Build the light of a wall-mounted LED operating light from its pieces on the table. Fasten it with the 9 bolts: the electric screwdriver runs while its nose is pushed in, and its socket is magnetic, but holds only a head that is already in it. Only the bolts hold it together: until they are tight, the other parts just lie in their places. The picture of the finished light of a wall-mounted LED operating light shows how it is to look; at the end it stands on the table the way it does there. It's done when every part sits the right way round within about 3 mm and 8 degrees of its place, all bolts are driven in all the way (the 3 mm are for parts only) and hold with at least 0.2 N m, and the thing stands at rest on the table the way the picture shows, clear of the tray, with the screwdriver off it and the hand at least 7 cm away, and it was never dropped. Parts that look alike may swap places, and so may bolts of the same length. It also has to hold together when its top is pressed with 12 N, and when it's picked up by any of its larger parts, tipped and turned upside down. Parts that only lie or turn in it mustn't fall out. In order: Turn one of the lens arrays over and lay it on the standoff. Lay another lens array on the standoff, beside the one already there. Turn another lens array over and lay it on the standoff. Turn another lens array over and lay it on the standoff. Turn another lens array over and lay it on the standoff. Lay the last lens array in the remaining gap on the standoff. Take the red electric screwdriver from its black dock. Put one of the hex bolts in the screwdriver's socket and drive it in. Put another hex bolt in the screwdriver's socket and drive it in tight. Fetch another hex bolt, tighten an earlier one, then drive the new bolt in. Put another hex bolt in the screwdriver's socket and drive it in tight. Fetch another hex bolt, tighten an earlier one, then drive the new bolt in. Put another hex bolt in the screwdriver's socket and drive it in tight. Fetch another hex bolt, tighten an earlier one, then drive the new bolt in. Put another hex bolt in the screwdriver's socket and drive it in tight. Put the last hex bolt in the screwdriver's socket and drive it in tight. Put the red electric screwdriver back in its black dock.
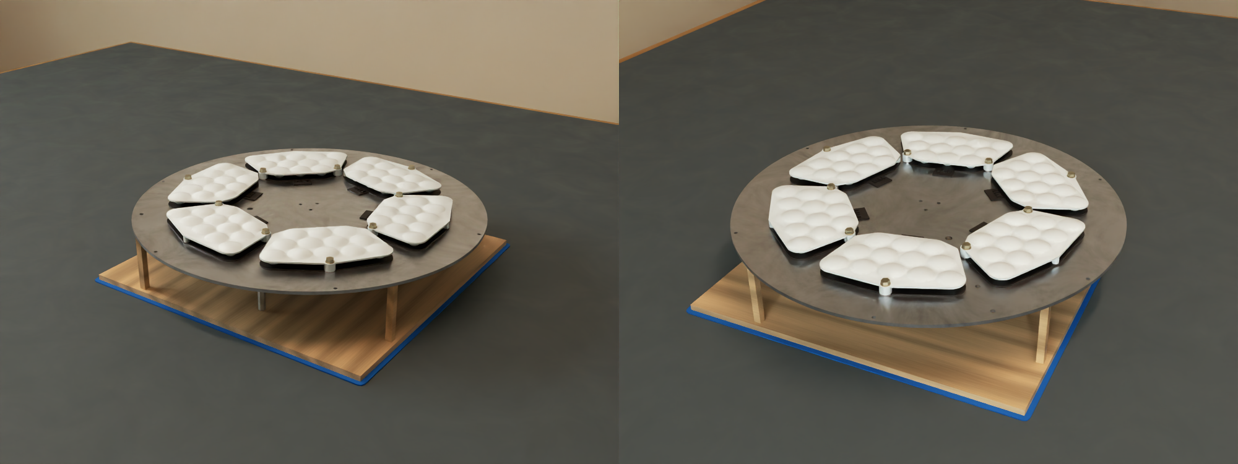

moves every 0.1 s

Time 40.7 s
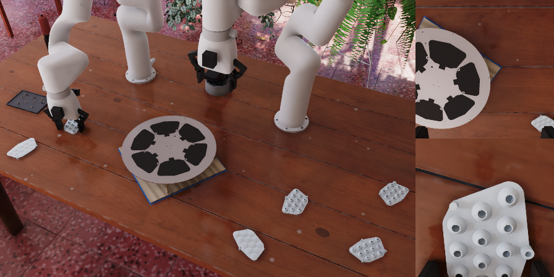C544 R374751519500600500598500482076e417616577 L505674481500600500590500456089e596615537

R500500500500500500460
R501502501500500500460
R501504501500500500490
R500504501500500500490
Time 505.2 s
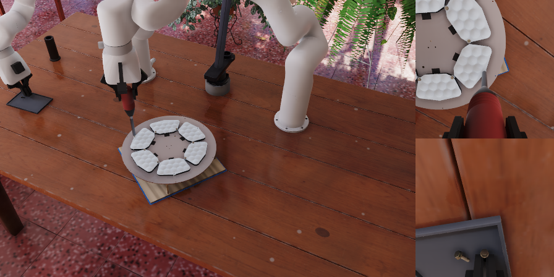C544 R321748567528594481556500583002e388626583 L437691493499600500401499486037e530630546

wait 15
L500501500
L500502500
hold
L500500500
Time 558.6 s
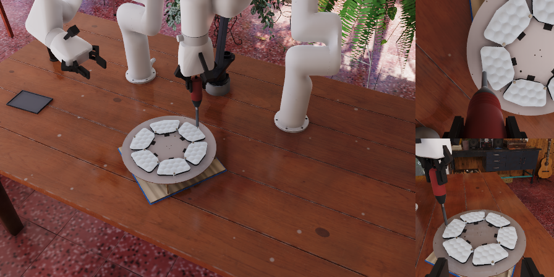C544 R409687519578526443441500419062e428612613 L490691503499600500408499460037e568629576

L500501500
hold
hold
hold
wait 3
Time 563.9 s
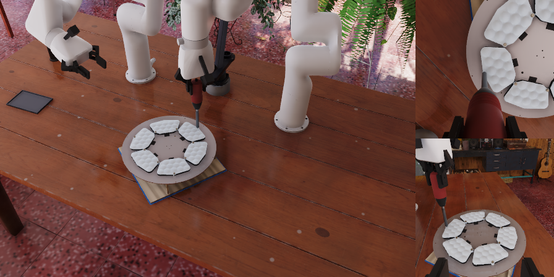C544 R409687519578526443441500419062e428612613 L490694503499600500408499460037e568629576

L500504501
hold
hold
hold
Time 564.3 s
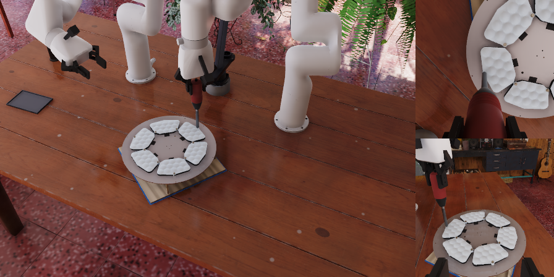C544 R409687519578526443441500419062e428612613 L490694503500600500408499460037e568629576

hold
L500505500
hold
hold
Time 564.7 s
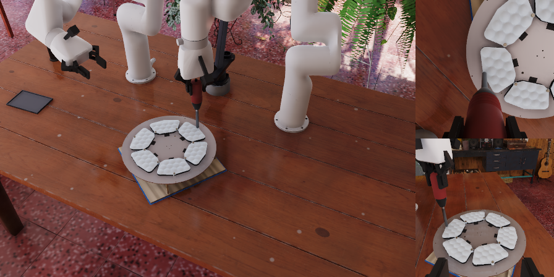C544 R409687519578526443441500419062e428612613 L490694503500600500408500460037e567629576

hold
hold
hold
L501504500
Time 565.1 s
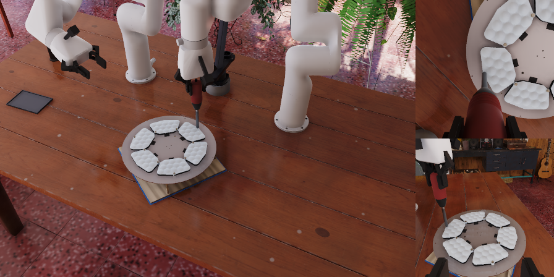C544 R409687519578526443441500419062e428612613 L490694503500600500408500460037e567629576

hold
hold
hold
hold
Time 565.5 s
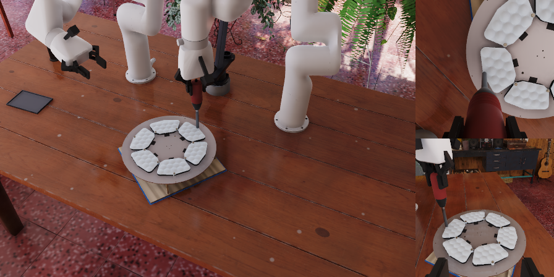C544 R409687519578526443441500419062e428612613 L490694503500600500408500460037e567629576

hold
L500504501
hold
hold
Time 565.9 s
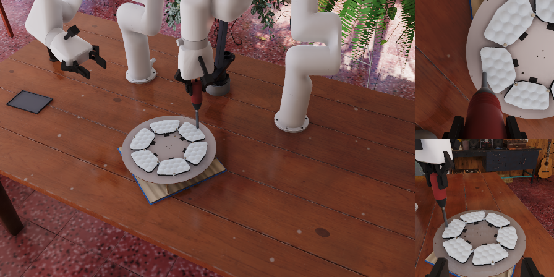C544 R409687519578526443441500419062e428612613 L490694503500600500408500460037e567629576

L500504500
hold
hold
L501504501
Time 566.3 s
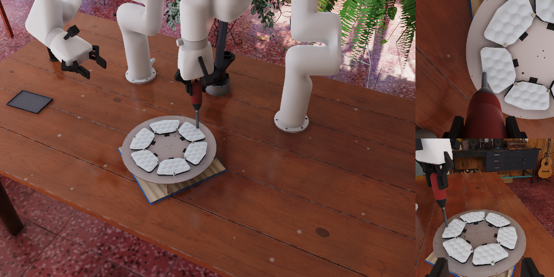C544 R409687519578526443441500419062e428612613 L490694503500600500408500460037e567629576

hold
L501504500
L501504500
hold
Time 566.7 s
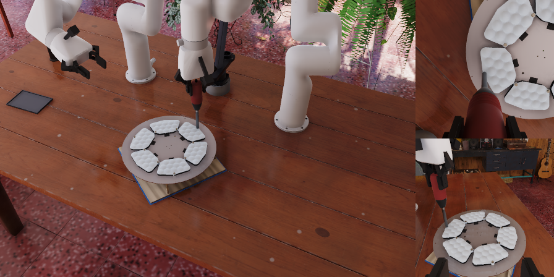C544 R409687519578526443441500419062e428612613 L490695503500600500408500460037e567629576

L501504500
hold
hold
L501504500
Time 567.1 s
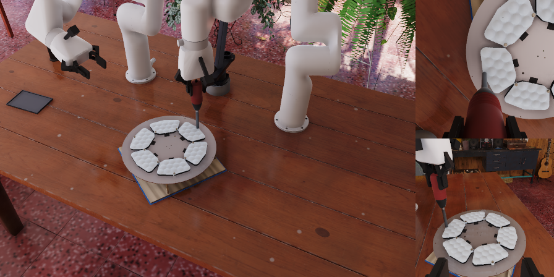C544 R409687519578526443441500419062e428612613 L490695503500600500408499460037e567629576

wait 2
L501502500
L501499500
L501496500
L500493500
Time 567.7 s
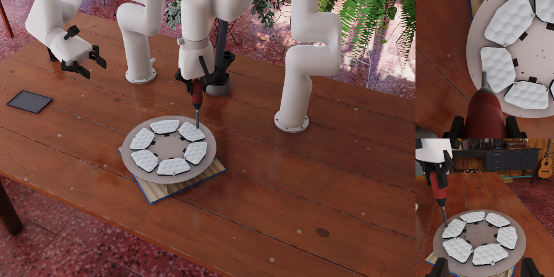C544 R409687519578526443441500419062e428612613 L490694503499600500408499460037e568629577

L500489500e502498498
L499484500
L499487501
L499490501
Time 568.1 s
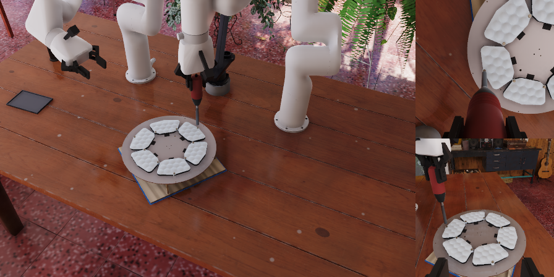C544 R409687519578526443441500419062e428612613 L490690503499600500408499460037e568629576

L500493500
L500496500
hold
hold
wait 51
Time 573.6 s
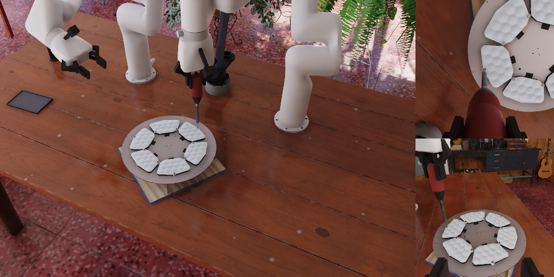C544 R409687519578526443441500419062e428612613 L490688504499600500408499460037e568629576

R504499497 L499495500
R509498493 L498488500
R519496486 L490479498500497500500
R526494480 L478472495500493500500e486490484
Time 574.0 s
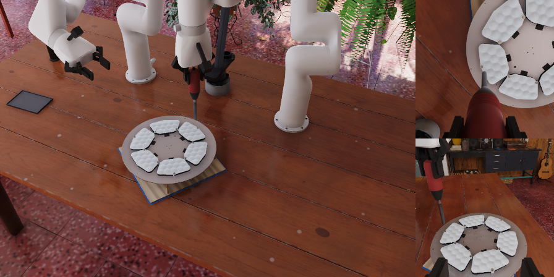C544 R415686515578526443441500419062e429612614 L487682503499600500410499457037e567628575

R535493475 L466475493500489500500
R536494474 L459484492500487500500
R536497475 L454493492500486500500
R530500479 L453496491500485501500
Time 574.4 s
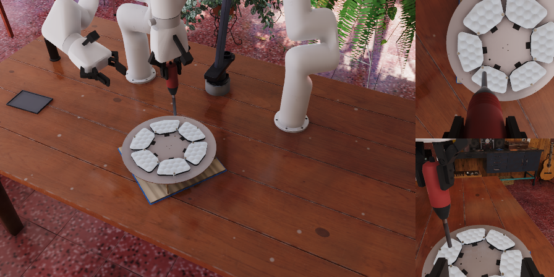C544 R429684504578526444441500419062e431613616 L469676500501600499420500440037e555624565

R522501484 L454499491500485501500
R514502490 L454500490500485501500
R507502494 L457502491500486501500
L462502491500488501500
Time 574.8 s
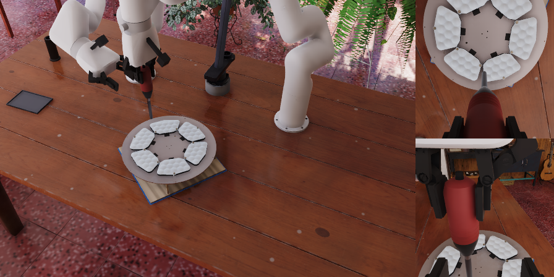C544 R435685500578526443441500419062e431612615 L450676496500600500435500424037e539626555

L472501494500491501500
L482501496500494501500
L490501498
hold
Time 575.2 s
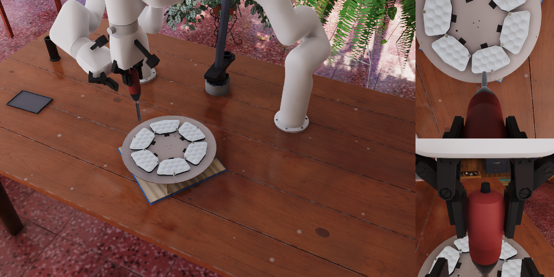C544 R435685500578526443441500419062e431612615 L444677494500600500440500420037e532630551

L500499500
hold
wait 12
R502500498
R507500495
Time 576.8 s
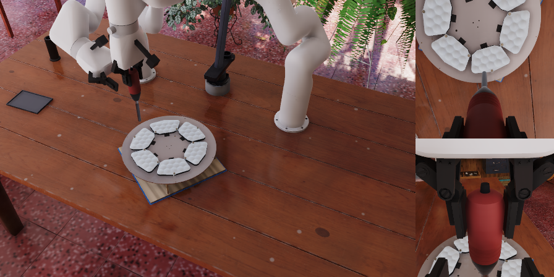C544 R435685500578526443441500419062e431612615 L443677494499600500440499420037e532630551

R513502491
R518505488
R519506487
R515505489
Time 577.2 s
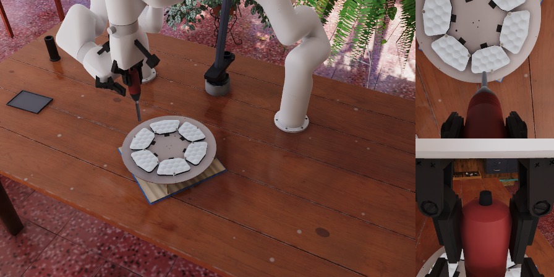C544 R442686495578526443441500419062e430612612 L443677494499600500440499420037e532630551

R508503493
R504501497
hold
hold
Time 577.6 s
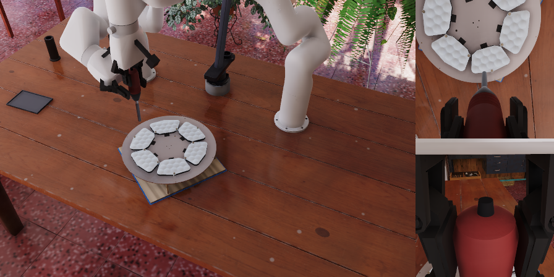C544 R444687493578526443441500419062e429612610 L444677494499600500440499420037e532630551

R500500500500500500460
R500500500500500500460
R500500500500500500460
R500500500500500500460
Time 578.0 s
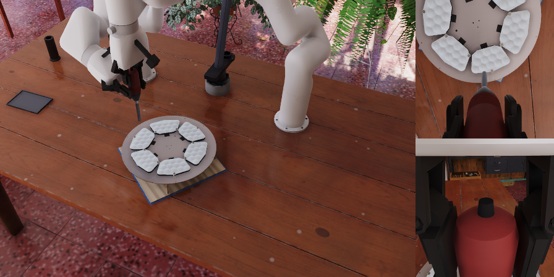C544 R444687493578526443441500419045e429612610 L444677494499600500440499420037e532630551

R500500500500500500460
R500500500500500500460
hold
hold
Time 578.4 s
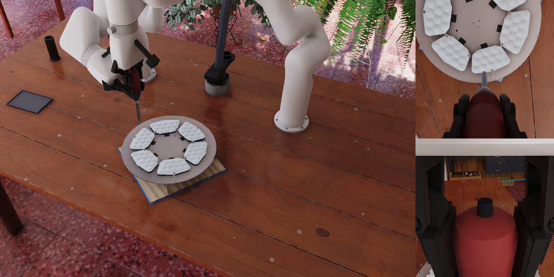C544 R444687493578526443441500419036e429612610 L444677494499600500440500420037e532630551

hold
hold
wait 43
L500500500500499500525
hold
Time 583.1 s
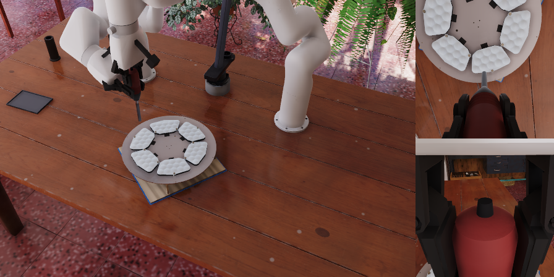C544 R444687493578526443441500419036e429612610 L444677494500600500441500420037e532630551

hold
R499498499
hold
hold
hold
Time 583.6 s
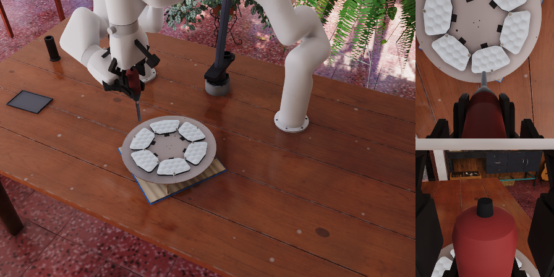C544 R444687493578526443441500419036e429612610 L444677494499600500441500419062e532630551

hold
L503500498
L508500493
L517499486
L528499479
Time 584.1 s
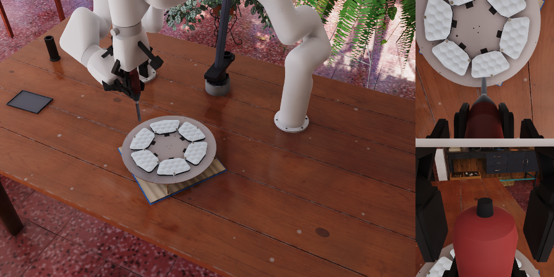C544 R444687493578526443441500419036e429612610 L446677492500600500441500419062e534628551

L536500475
L542500474
R498500504500499500500 L543500477
R493500510500497500500 L543500478e517494508
